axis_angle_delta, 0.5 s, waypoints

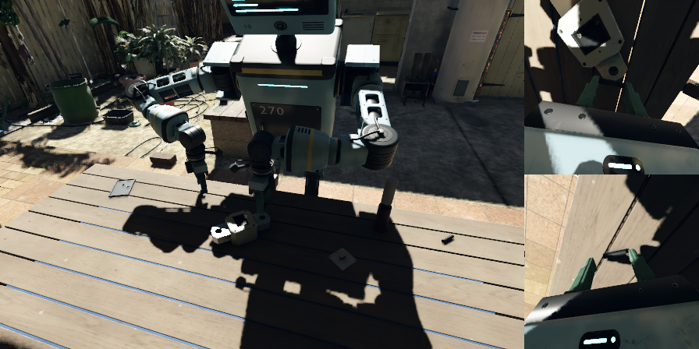R 310 -285 41, 0 1 -100, 75 66 1, 60. L 434 3 103, 3 0 -100, -100 8 -3, 43. Base. Camera 1108 221 690, -79 -26 -55, -28 96 -4

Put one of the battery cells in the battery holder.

right position: 0.0 0.0 0.0
left position: 4.1 -5.9 0.0; rotation: 0.01 -0.02 1.00 33.3; gripper: 3.3
